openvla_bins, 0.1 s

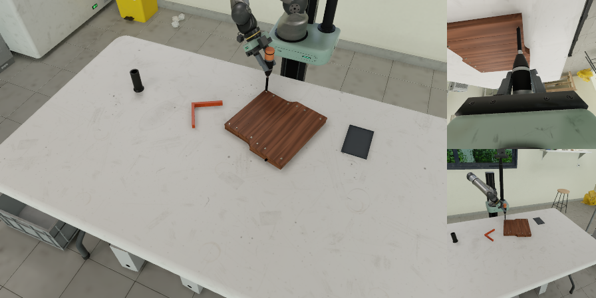R 182 -332 1453, 51 82 28, 68 -58 45, 36. Base. Camera 1849, -3 -63 -77

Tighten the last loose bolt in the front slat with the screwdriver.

128 128 129 128 128 128 61 128 128 128
